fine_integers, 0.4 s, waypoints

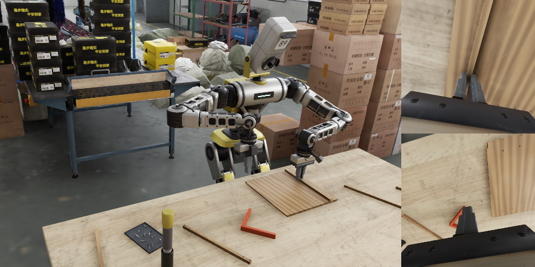R 382 -261 152, 15 0 -99, 0 100 0, 0. L 356 69 25, -1 0 -100, 0 -100 0, 10. Base. Camera 1479 -1127 897, -80 46 -39, 48 88 5
38190,-26140,15182,-26,29942,-40,0,35598,6867,2489,-31415,49,118,956,0,0,0

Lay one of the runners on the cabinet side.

38202,-26136,15176,-25,29944,-40,0,35598,6866,2289,-31415,49,118,1983,0,0,0
